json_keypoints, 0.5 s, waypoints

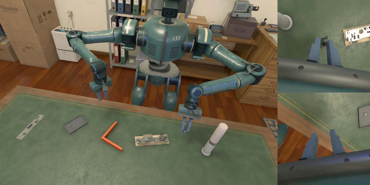R 372 -300 131, 1 1 -100, 77 -64 0, 29. L 466 178 103, 39 1 -92, -12 -99 -6, 16. Base. Camera 999 -20 796, -73 -9 -68, -17 98 6
{"right": {"points": [371.1, -300.9, 251.1, 353.1, -284.5, 131.1, 390.5, -315.9, 131.1]}, "left": {"points": [419.7, 176.3, 213.2, 464.3, 159.7, 101.7, 468.6, 195.4, 103.9]}, "base": [0.0, 0.0, 0.000]}

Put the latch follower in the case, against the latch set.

{"right": {"points": [371.2, -301.1, 250.9, 353.1, -284.6, 130.9, 390.5, -316.0, 130.9]}, "left": {"points": [475.7, 69.6, 200.7, 493.7, 64.6, 81.7, 507.1, 79.5, 84.9]}}
